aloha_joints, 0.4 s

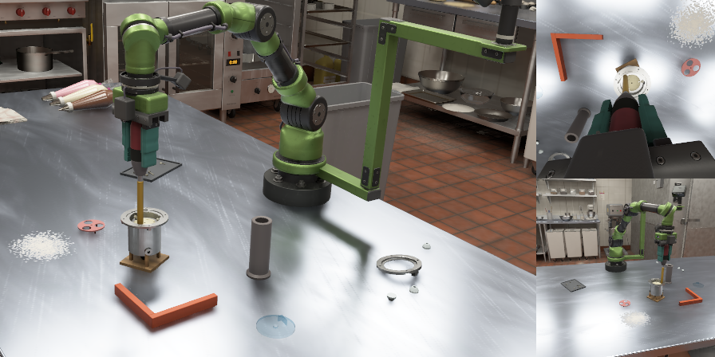R joints -16 38 1 56 -32 103 -31, 503 151 227, 0 0 -100, 27 -96 0, 35. Camera 1037 1230 657, -57 -74 -36, -81 59 6
[-0.286, 0.668, 0.011, 0.983, -0.565, 1.797, -0.535, 0.38]

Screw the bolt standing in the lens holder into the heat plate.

[-0.286, 0.669, 0.011, 0.985, -0.564, 1.793, -0.533, 0.27]
